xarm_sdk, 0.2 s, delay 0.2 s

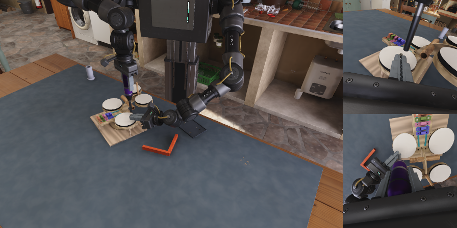R 489 -103 268, 0 0 -100, -55 -83 0, 34. L 497 -96 101, -8 -97 -23, -100 8 0, 2. Camera 1305 314 823, -76 -20 -62, -26 96 0
right.set_servo_cartesian([488.9, -103.3, 268.2, -179.8, -0.1, -33.4])
right.set_gripper_position(266)
left.set_servo_cartesian([497.3, -96.4, 100.6, -179.8, -76.7, -94.8])
left.set_gripper_position(14)

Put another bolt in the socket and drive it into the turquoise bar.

right.set_servo_cartesian([492.9, -106.9, 261.1, -179.8, -0.1, -33.4])
right.set_gripper_position(192)
left.set_servo_cartesian([497.2, -96.3, 100.7, -179.6, -76.7, -95.0])
left.set_gripper_position(0)
